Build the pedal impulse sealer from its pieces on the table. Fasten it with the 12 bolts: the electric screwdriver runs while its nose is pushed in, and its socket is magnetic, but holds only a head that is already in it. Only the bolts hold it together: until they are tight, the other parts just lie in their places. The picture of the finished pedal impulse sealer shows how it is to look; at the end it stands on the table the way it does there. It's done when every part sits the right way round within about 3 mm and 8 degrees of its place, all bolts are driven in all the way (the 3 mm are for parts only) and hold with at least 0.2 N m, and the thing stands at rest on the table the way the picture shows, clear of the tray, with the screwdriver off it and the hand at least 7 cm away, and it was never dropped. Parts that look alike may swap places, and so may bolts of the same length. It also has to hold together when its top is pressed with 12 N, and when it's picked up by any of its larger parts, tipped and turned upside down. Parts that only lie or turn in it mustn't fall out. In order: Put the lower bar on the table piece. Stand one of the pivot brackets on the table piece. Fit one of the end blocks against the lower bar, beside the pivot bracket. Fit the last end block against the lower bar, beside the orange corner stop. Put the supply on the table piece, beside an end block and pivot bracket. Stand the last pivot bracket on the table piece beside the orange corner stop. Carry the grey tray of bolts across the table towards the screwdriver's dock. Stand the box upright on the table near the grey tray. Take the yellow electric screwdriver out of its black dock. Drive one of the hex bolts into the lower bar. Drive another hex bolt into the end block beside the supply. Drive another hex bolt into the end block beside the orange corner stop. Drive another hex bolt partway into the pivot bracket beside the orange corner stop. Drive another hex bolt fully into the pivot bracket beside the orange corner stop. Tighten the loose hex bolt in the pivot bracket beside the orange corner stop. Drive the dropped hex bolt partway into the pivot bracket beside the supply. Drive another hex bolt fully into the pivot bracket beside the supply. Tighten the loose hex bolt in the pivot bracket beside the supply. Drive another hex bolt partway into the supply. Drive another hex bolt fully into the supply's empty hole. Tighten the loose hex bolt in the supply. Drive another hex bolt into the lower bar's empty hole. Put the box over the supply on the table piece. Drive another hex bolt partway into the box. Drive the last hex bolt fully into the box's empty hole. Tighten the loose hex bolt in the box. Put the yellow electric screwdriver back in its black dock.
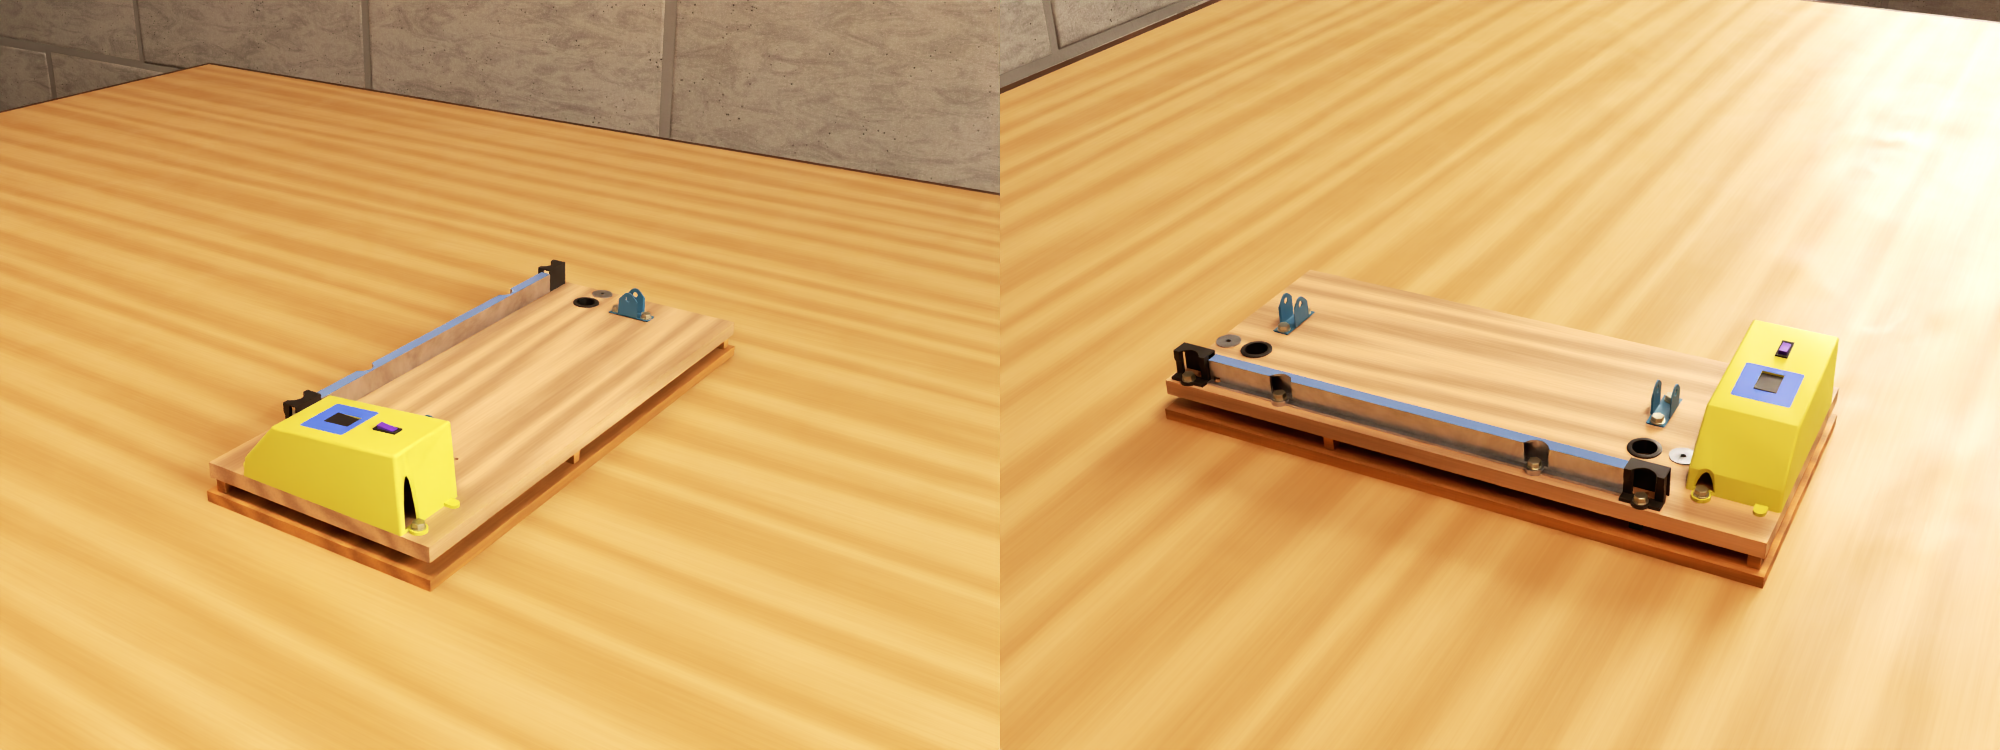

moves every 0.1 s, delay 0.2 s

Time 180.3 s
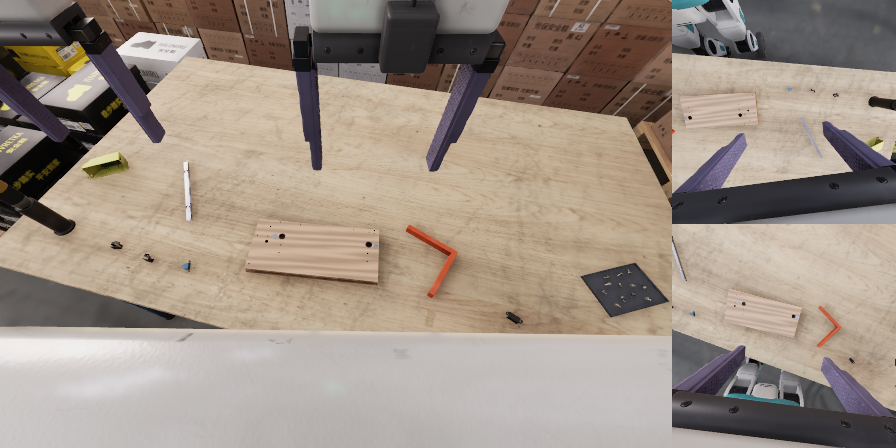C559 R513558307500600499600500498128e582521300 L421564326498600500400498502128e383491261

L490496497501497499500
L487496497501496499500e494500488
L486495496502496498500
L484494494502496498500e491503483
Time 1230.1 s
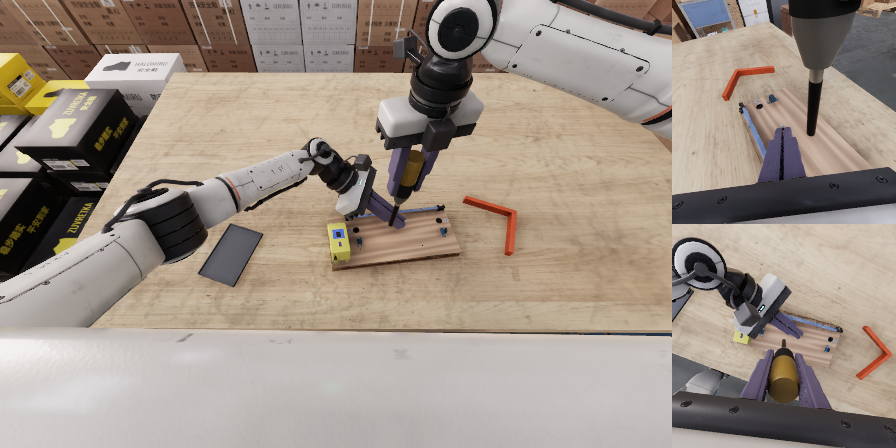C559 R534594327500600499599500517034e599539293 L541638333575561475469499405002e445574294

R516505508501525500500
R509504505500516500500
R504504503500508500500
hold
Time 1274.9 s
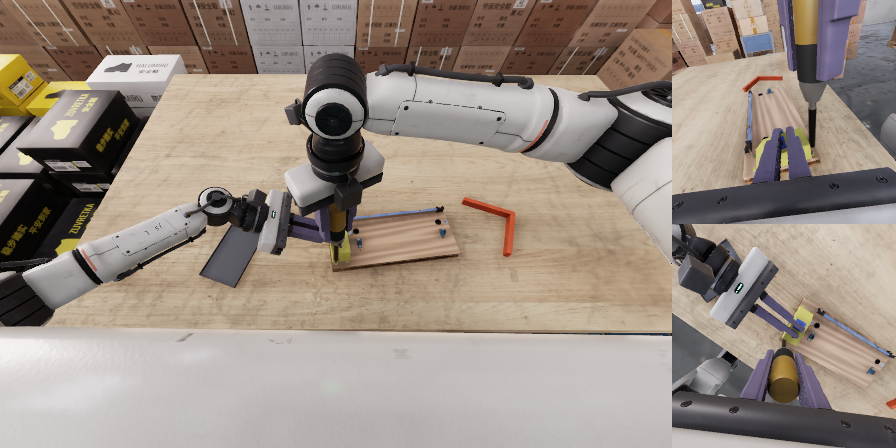C559 R501606310500600499588500548034e576546301 L504633321591542496496500400010e397583268

hold
R500499501
hold
hold
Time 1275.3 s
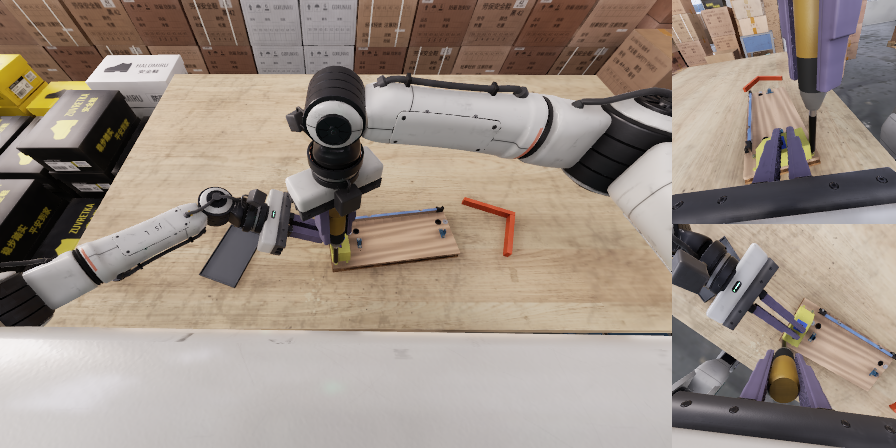C559 R501608310500600499588500548034e576548301 L504633321591542496496500400010e397583268

R500499500
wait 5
R500500500
R500501500
R500503500
R500504500
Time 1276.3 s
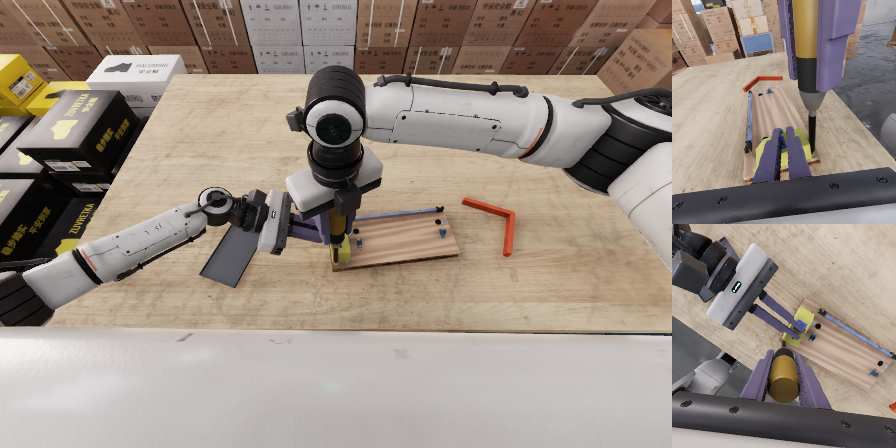C559 R501608310500600499588500548034e576548301 L504633321591542496496500400010e397583268

R500504500
R500504500
R500505501
R500505501
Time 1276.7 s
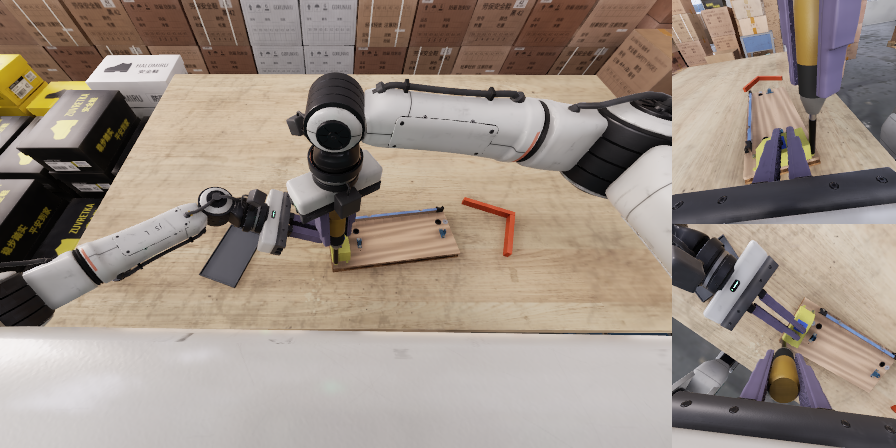C559 R501610310500600500588500548034e576548301 L504633321591542496496500400010e397583268

R500504501
R499503500
hold
R500503500
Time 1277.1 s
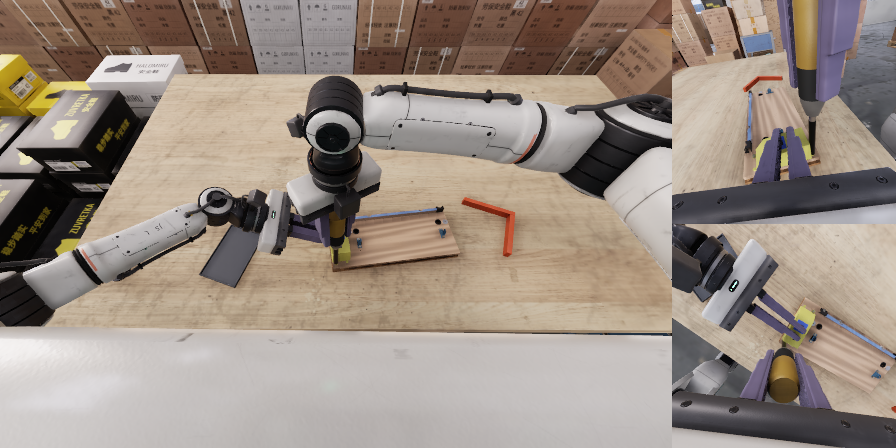C559 R501611310501600499588500548034e576549301 L504633321591542496496500400010e397583268

hold
R501502500
hold
R500500500
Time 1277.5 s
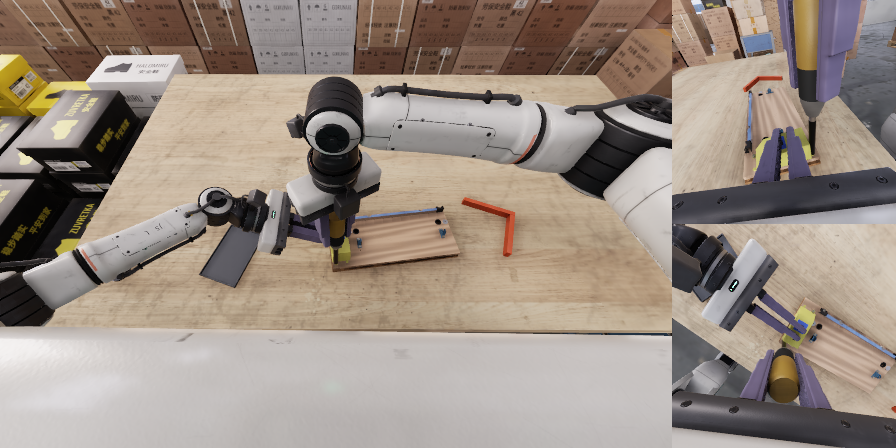C559 R501611310501600500588500548034e576549301 L504633321591542496496500400010e397583268

hold
R500500500
hold
hold
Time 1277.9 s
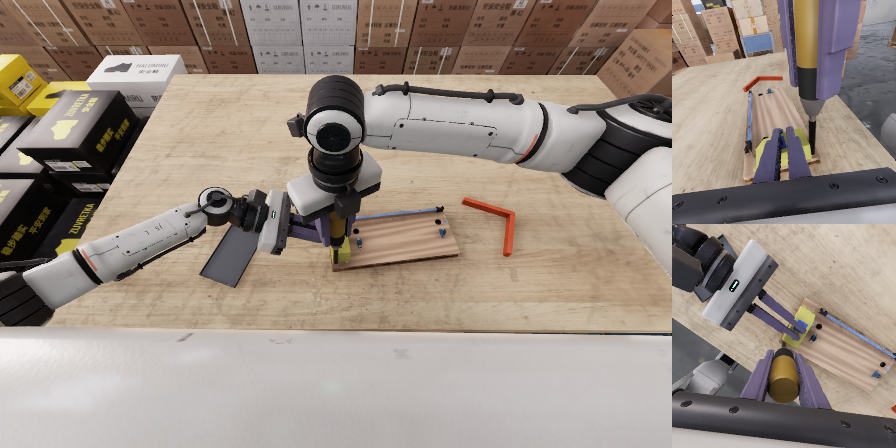C559 R501610310500600500588500548034e576549301 L504633321591542496496500400010e397583268

hold
hold
R500501500
R500504500
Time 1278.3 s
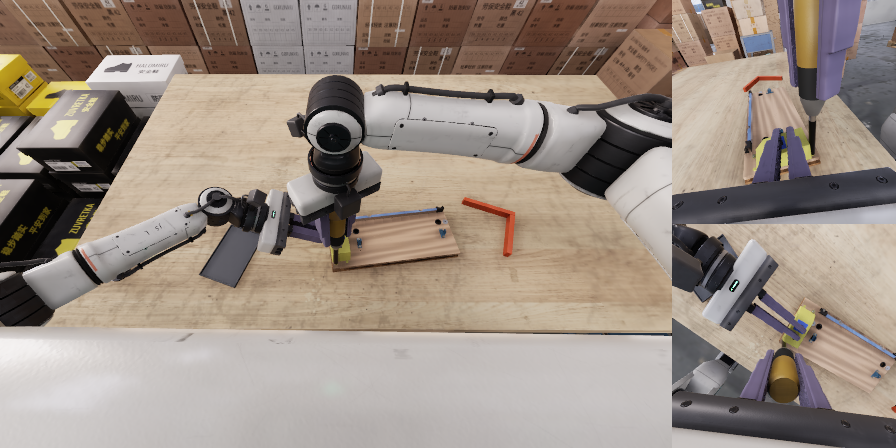C559 R501610310500600500588500548034e576549301 L504633321591542496496500400010e397583268

R500506501
R500506501
hold
hold
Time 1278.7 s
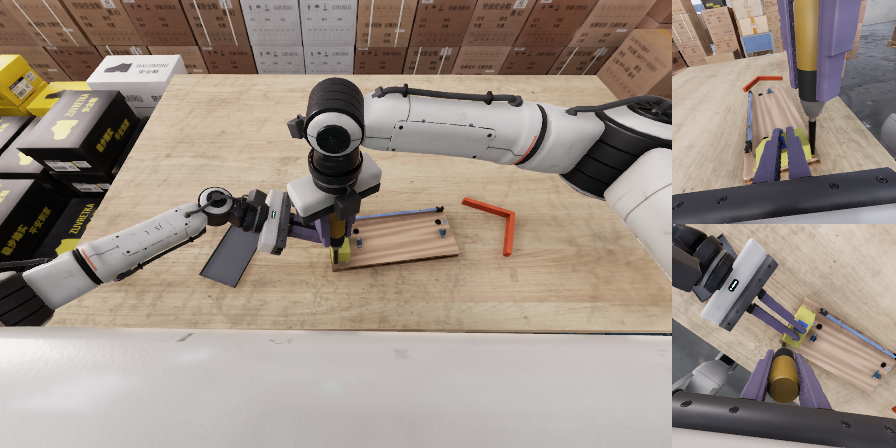C559 R501611310500600500588500548034e576549301 L504633321591542496496500400010e397583268

hold
R500504500
hold
hold
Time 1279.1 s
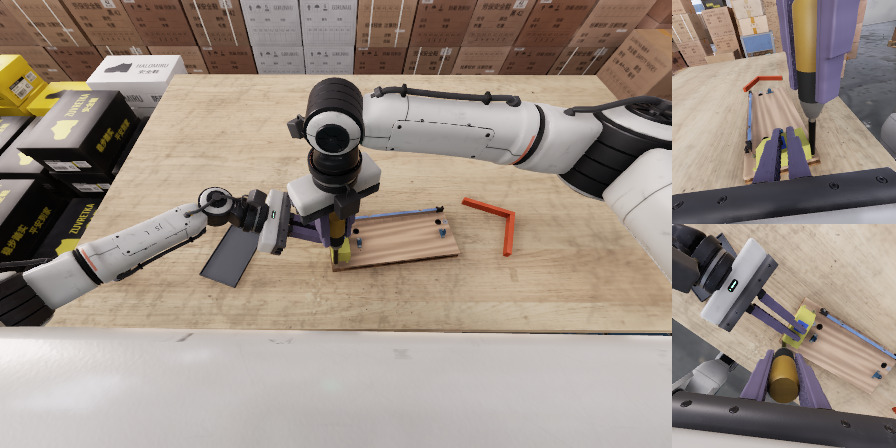C559 R501611310500600499588500548034e576549301 L504633321591542496496500400010e397583268

hold
hold
hold
hold
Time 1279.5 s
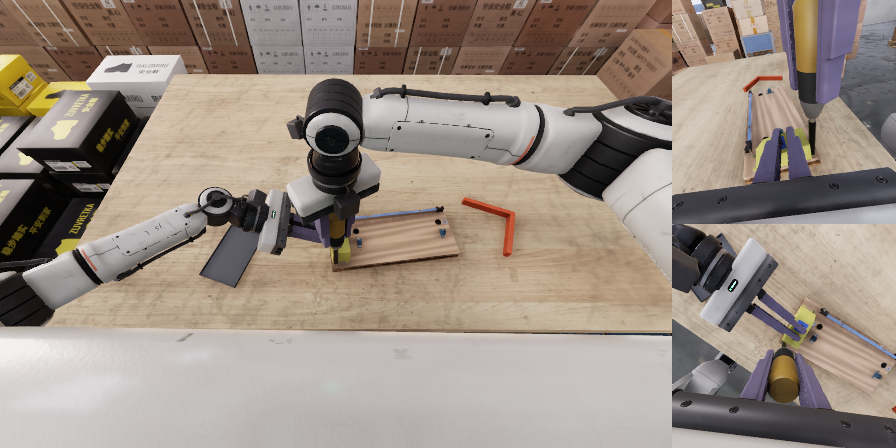C559 R501611310501600499588500548034e575549301 L504633321591542496496500400010e397583268

R500504500
hold
hold
hold
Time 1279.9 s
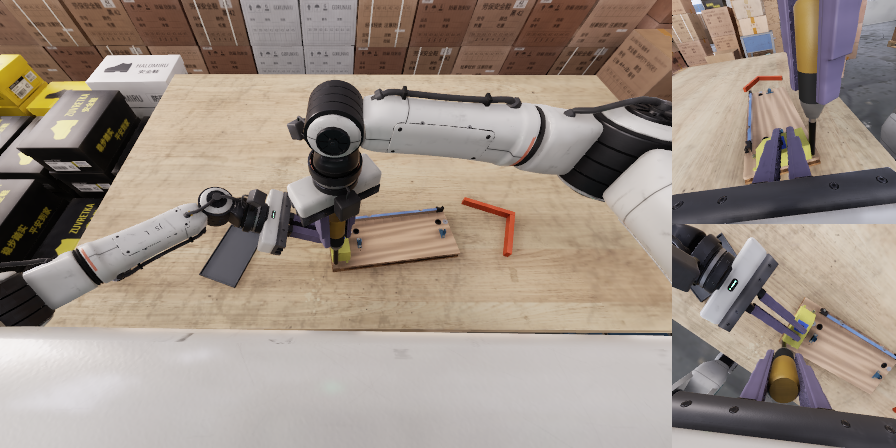C559 R501611310500600500588500548034e576549301 L504633321591542496496500400010e397583268

hold
R500504500
R500503500
R500500500
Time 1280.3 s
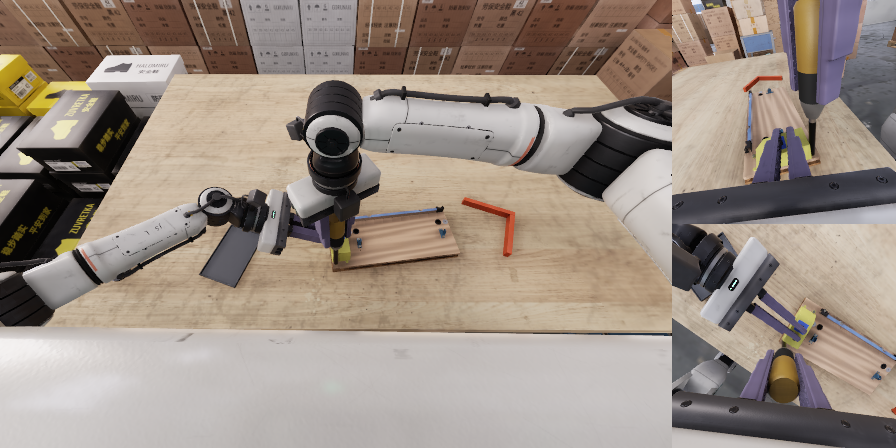C559 R501612310501600500587500549034e575549301 L504633321591542496496500400010e397583268

R500497500
hold
hold
hold
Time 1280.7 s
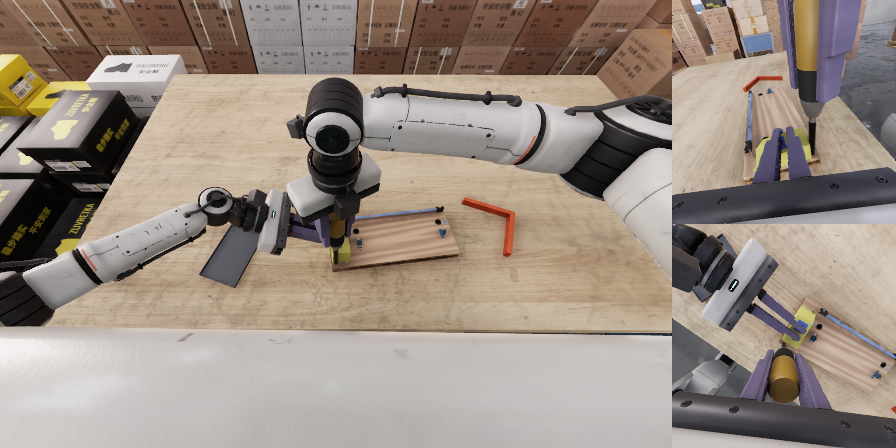C559 R501611310501600500588500548034e576549301 L504633321591542496496500400010e397583268

hold
hold
hold
hold
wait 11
